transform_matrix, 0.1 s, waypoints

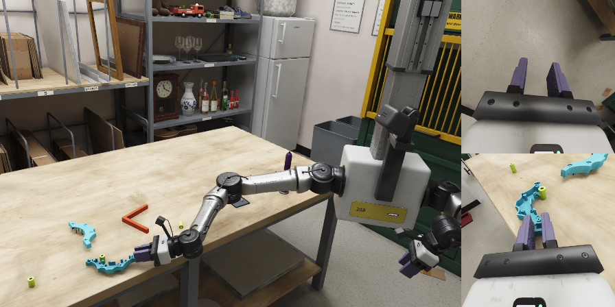R 512 -818 44, 27 -94 -23, -96 -27 0, 15. L 423 24 102, -8 -42 -91, -99 16 1, 36. Base. Camera 1425 -402 834, -91 -14 -39, -18 98 7
right matrix: 0.060 -0.962 0.268 0.512 -0.222 -0.275 -0.936 -0.818 0.973 -0.004 -0.230 0.044; gripper: 0.015
left matrix: -0.138 -0.987 -0.078 0.423 -0.896 0.158 -0.415 0.024 0.422 0.012 -0.906 0.102; gripper: 0.036
base: 0.000 0.000 0.000

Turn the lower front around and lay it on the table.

right matrix: 0.044 -0.978 0.202 0.475 -0.226 -0.207 -0.952 -0.781 0.973 -0.004 -0.230 0.044; gripper: 0.000
left matrix: -0.144 -0.986 -0.080 0.424 -0.895 0.164 -0.415 0.024 0.422 0.012 -0.906 0.102
